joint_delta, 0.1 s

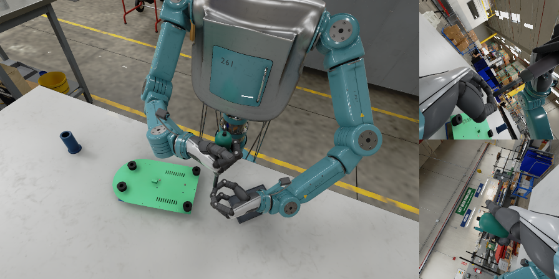R joints 45 4 -38 79 126 -46 26, 479 114 1141, -52 73 45, 79 61 -7, 0, tips 66 96 78, 21 36 84, 4 30 66. L joints 44 37 -70 75 15 41 135, 509 62 945, -17 -96 23, -98 18 3, 0, tips 18 -39 107, 20 -51 108, 6 -44 70. Torso joints 312. Base. Camera 790 129 1490, -61 -19 -77, -38 92 7

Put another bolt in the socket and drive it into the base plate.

R503497502492503490493500t499500503i501500487m501504491 L500501500500500501500500t500499499i500502499m500500501
